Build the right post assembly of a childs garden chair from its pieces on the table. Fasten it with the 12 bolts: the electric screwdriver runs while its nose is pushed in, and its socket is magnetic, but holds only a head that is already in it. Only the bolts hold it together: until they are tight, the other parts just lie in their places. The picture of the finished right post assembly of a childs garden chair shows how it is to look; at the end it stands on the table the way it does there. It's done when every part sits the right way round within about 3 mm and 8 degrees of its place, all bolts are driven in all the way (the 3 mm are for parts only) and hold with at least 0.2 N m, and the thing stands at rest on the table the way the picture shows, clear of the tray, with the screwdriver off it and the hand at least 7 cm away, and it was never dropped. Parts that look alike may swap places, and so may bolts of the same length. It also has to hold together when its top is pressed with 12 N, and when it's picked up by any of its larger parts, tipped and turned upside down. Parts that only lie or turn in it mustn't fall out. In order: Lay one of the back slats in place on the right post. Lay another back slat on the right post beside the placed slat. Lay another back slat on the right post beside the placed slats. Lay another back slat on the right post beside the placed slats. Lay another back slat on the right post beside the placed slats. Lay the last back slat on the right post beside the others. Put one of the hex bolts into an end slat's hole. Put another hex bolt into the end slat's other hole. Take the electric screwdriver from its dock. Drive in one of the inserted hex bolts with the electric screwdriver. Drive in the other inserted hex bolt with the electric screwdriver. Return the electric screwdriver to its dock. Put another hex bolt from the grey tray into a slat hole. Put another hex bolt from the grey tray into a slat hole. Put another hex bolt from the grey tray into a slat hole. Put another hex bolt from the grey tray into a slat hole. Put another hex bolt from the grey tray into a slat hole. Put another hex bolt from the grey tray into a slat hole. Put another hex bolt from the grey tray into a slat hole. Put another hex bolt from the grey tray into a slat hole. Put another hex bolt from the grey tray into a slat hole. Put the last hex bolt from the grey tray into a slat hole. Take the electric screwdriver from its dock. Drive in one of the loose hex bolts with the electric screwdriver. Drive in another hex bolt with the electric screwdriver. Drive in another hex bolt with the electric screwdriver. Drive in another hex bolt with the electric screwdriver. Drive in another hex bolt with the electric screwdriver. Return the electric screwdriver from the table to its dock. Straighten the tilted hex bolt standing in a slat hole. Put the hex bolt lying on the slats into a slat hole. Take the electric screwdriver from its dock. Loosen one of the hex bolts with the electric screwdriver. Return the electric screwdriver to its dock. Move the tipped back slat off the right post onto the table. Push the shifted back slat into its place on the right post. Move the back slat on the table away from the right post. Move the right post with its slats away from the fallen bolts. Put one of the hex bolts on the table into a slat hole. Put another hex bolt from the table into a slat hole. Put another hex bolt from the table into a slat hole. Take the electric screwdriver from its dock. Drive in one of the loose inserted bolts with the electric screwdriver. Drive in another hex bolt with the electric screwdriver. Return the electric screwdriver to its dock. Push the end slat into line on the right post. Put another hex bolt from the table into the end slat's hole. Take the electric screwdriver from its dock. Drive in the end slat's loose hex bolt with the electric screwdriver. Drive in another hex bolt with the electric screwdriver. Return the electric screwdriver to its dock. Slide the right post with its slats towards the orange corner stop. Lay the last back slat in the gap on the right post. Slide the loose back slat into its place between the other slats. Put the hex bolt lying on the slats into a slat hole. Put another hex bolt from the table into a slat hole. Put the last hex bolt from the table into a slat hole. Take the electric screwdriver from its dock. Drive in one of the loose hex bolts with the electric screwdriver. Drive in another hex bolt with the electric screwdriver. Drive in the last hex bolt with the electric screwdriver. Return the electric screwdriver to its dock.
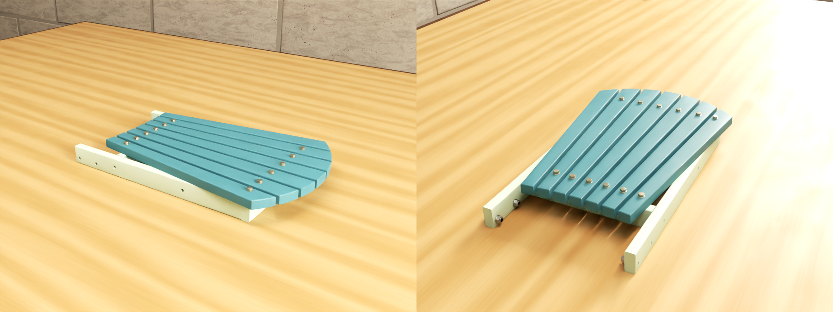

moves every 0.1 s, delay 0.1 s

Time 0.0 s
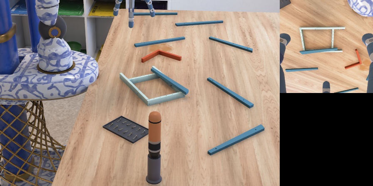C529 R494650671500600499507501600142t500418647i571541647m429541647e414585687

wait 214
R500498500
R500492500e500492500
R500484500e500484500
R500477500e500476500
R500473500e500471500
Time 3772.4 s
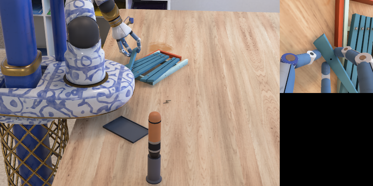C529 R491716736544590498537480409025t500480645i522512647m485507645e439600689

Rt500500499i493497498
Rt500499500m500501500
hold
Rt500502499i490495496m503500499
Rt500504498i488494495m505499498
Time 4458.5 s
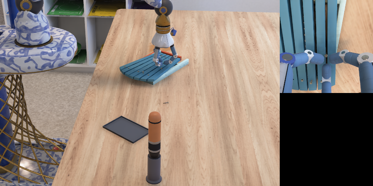C529 R524713699500600501545501411012t500486632i512507633m488507633e460601703

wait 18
R500502499
R499507497
R498509497
R499509499
R500506500
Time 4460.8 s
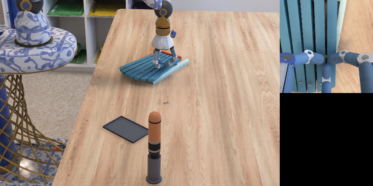C529 R524716698500600501545501411012t500486632i512507633m488507633e461603703

R500504500
R500503500
R500502500
hold
Ri499500500m501499500
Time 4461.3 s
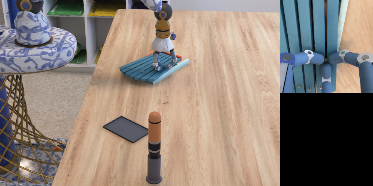C529 R524718698500600501545501411012t500486632i512507633m488507633e461604703

R500500500t500505501i496498500m505497500
hold
Rt500505500i496497500m505497500
Rt500505500i496497500m505497500
Rt500505500i496497500
Rt500501499i499500499m502499498
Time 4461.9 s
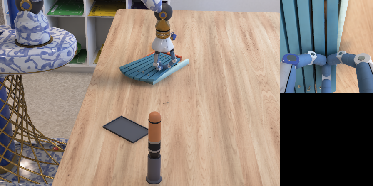C529 R524718698500600501545501411000t500492634i508504633m493504634e461604703

Rt500503497i497498497m504497496
Rt500503496i495498496m506497495
Rt500505496i494497495m507496495
Ri493496495
R500499500t500506496m508495494
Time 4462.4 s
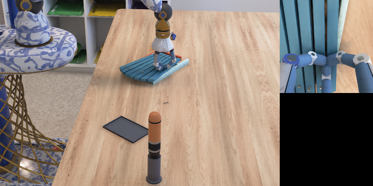C529 R524718698500600501545501411000t500492633i507504633m494504633e461604703

R500496500i492496495
R500492500i492496494
R500489500500499500500
R500488500
R500488500
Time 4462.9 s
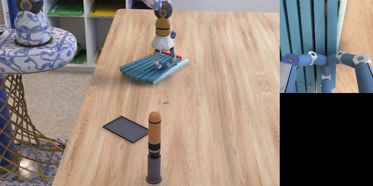C529 R524715698500600501546501411000t500492633i507504633m494504633e460601703

R501489502
R503488507500501500500
R506491516
R508496525500502500500
R510500530500502500500
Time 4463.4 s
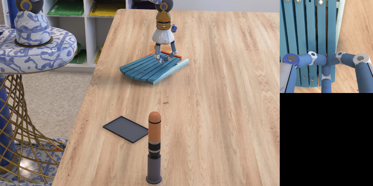C529 R525710702500600501545501411000t500492633i507504633m494504633e459600705

R511501532500502500500
R511500530500502500500
R510500527500502500500
R508500522
R507501519500501499500
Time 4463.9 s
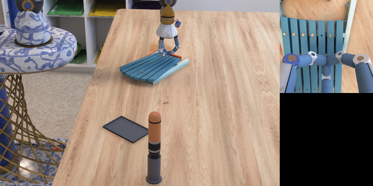C529 R530710719500600501541501409000t500492633i507504633m494504633e461604715

R505503514
R503505508
R501505503
hold
hold
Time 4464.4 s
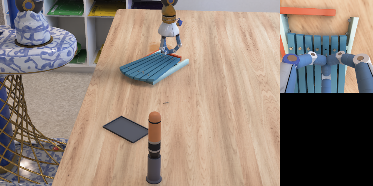C529 R531712723500600501541500409000t500492633i507504633m494504633e462606717

hold
Ri492495494
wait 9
Rm509496494
hold
hold
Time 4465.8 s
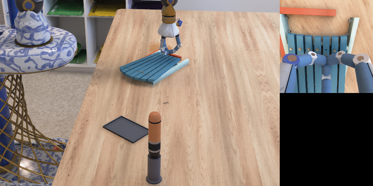C529 R531712724500600501541500409000t500492633i507504633m494504633e462606717

Rm509496493
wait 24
Rm509495493
hold
hold
hold
hold
hold
hold
hold
hold
hold
hold
hold
hold
hold
hold
hold
hold
hold
hold
hold
hold
hold
hold
hold
Rm509495492
hold
hold
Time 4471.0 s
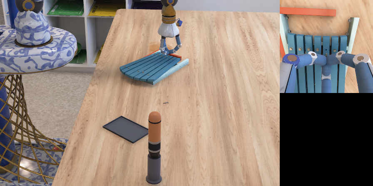C529 R531712724500600501541500409000t500492633i507504633m494504634e462606717

hold
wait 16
R501500501499501501500
R502501503498501503500
R502502505498500504500
R502502503498499503500
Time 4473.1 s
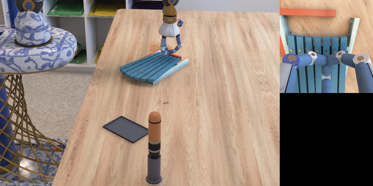C529 R532712724498600499540500408000t500492633i507504633m494504633e463608718

R501502501497500503500
hold
R500502500
hold
R500502500
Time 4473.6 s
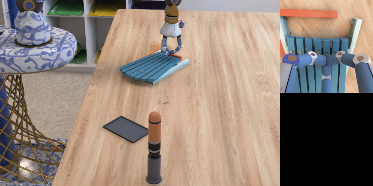C529 R532713725494600496540498408000t500492633i507504633m494504633e464612720

hold
R500501500
R501501500
hold
R500501500
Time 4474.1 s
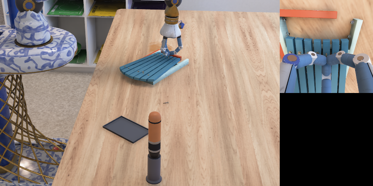C529 R532714725494600496540498408000t500492633i507504633m494504633e465612720

R499501500
hold
R500500500
Ri492496494m508495493
hold
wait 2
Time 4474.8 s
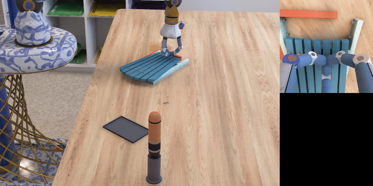C529 R532714725495600496540498408000t500492633i507504633m494504633e465612720

R500500500
R500501500
R500502500
R500503500
R500503500
R499503500
R499502500
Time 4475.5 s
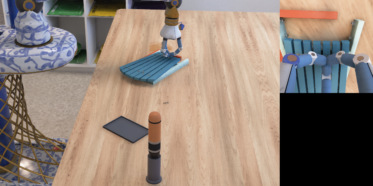C529 R532716725495600496540498408000t500492633i507504633m494504633e465613720

R499502500
R500502500
hold
R500501500
R500502500
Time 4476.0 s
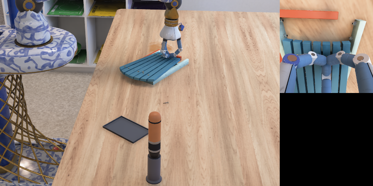C529 R532717725495600496540498408000t500492633i507504633m494504633e465614720

R500500500
hold
hold
hold
hold
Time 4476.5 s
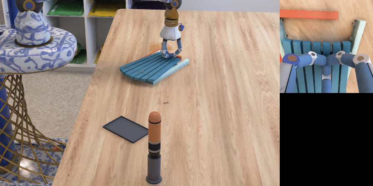C529 R532717725495600496540498408000t500492633i507504633m494504633e465614720

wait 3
Rt500504497i494497496m506497495
Rt500501499i498499499m502499499
Rt500499500i501500500m499500500
Rt500498500i501501500m499501500
Rt500497500i502501500m498501500
Rt500496500i504502500m495503500
Ri503502500
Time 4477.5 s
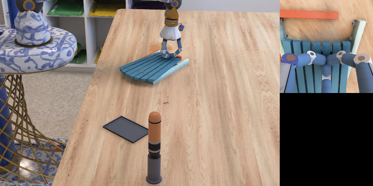C529 R532717725495600496540498408005t500489633i509505633m492505633e465614720

hold
R500499500m499501500
R500497500
R500495500
R499492499
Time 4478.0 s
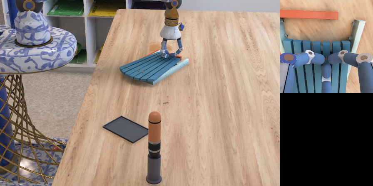C529 R532716725495600496540498408010t500487633i511506633m489507633e465613720

R499490499
R500492500
hold
hold
hold
hold
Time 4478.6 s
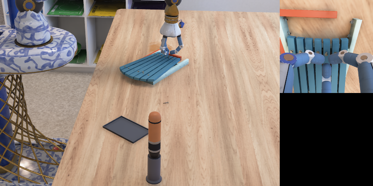C529 R532713725495600496540498408010t500487633i511506633m489507633e464612720

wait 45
R500496497
R500490491
R498486483501495500500
R497488473501486501500
R496492465502476501500
R495497462502469501500
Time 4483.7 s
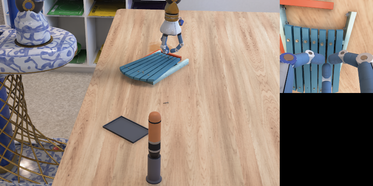C529 R532708718495600496548499412010t500487633i511506633m489507633e463608716

R495498461502465500500
R496499461502464500500
R495500461502464501500
R495499461502464501500
R495499461502464501500
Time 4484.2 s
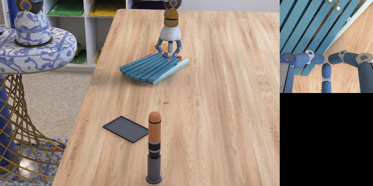C529 R531708696496600497592503462010t500487633i511506633m489507633e462605698

R496499461502464500500
R496500461502464500500
R496500461502464500500
R496500461501464500500
R496500461501464500500
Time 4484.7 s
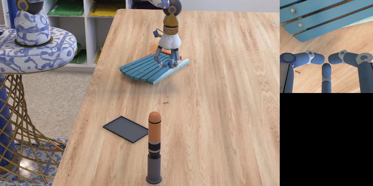C529 R530707676497600498596503526010t500487633i511506633m489507633e459607683

R495500461501463500500
R496500461501463499500
R496501462501464499500
R496503462501464499500
R496507463501468499500
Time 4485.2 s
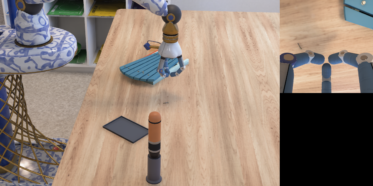C529 R529708656499600499560502580010t500487633i511506633m489507633e456612669

R496511466500476499500
R497516473500486500500
R498520481500494500500
R498521487
R498518492
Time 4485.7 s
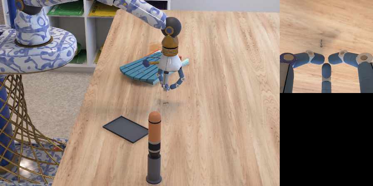C529 R528714642499600500533500594010t500487633i511506633m489507633e456621662

R499513496
R500506498
hold
hold
hold
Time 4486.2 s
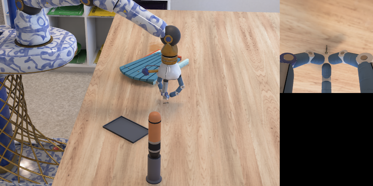C529 R528720640499600500534500594010t500487633i511506633m489507633e456625661

hold
hold
hold
hold
hold
R500500500
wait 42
R500503500499501500500
R500510500499503500500
R499514500500504500500
R499515500
R499512500
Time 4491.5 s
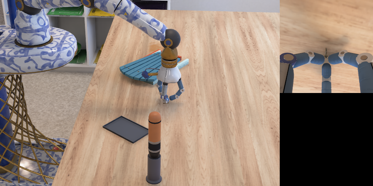C529 R527725640499600500537501593010t500487633i511506633m489507633e457627661

R500509500
R500506500
hold
hold
Rt500503500i497499500m503498500
Rt500505500i495497500m504497500
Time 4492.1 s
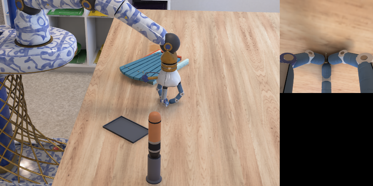C529 R527727640499600499537501593009t500487633i511506633m489507633e458629661

Rt500505500m504497500
Rt500505500i496497500m504497500
Rt500501499i498499498m502499498
R499502500500501500500t500502497i496498496m505497496
Rt500504496i493496494m507496494
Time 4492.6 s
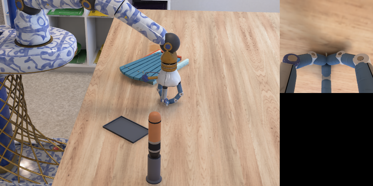C529 R527727640500600499538501593001t500492633i507504633m492504633e458629661

R500501500500500500500
Ri494497496
hold
hold
hold
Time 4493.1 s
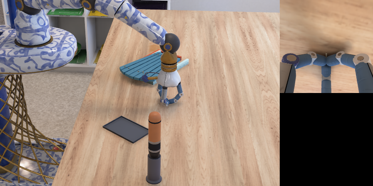C529 R527727640500600499538501593000t500492632i506504632m493504632e458629661

hold
hold
hold
hold
hold
hold
hold
hold
Ri495498497
hold
hold
Rm507496495
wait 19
Rm507496494
hold
hold
hold
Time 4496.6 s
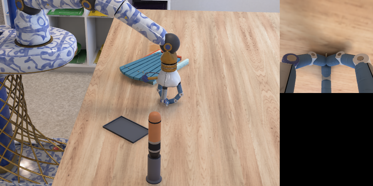C529 R527727640500600499538501593000t500492632i506504631m493504632e458629661

hold
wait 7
R500498500i496499498m506496495
R500491500t500503498
R500483501i497500499
R500475503
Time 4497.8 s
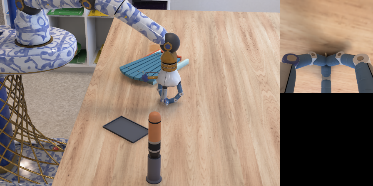C529 R527725640500600499538501593000t500492632i506504632m493504632e457626661

R500469507m505497496
R500464516i498499499
R501466524500504500500e494472509
R501477526499516501500
R501489525499528501500t500502498
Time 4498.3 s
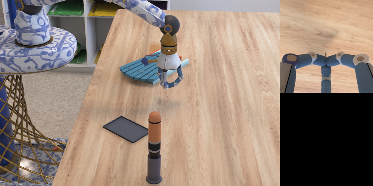C529 R527709647500600499542501591000t500492632i506504632m493504632e454613666

R501495525499534501500
R501497524498535501500i499499500
R501498524498535501500
R501499524498535501500
R501499524497535500500
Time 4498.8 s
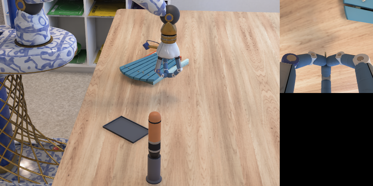C529 R527707660497600496586504550000t500492632i506504632m493504632e457608676

R501500524497535500500
R501499524497535500500
R500500524497535500500
R500500525497535499500
R500499525496535499500
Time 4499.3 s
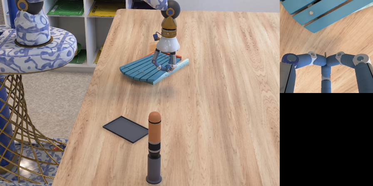C529 R527707672494600493599505489000t500492632i506504632m493504632e460605689

R501499524496535499500
R501500524496535498500
R501501525496535498500
R501502525496535498500
R501503524496535498500
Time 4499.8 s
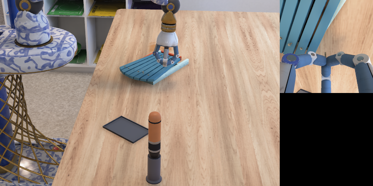C529 R526707685493599490573499432000t500492632i506504632m493504632e461604702

R501505523496530498500
R500509522497517499500
R500513519499506499500
R500514513
R500513507
